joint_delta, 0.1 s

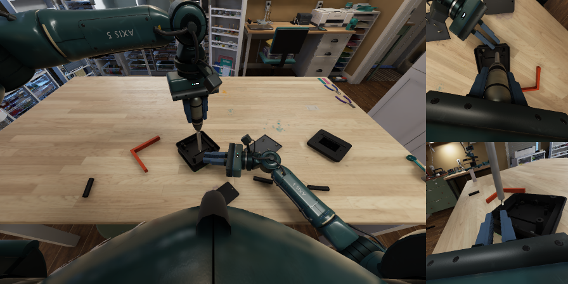R joints 13 23 -33 99 -80 48 -73, 423 21 838, 18 98 -13, 98 -18 -1, 14. L joints 105 22 -93 94 -75 92 -88, 444 47 1006, 0 0 -100, -34 94 0, 33. Torso joints 346. Base. Head 0 48. Camera 108 0 1272, 67 0 -74, 0 -100 0

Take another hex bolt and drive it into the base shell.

R505549519537484519604496 L493484497418491511435467 B500500500 E500500
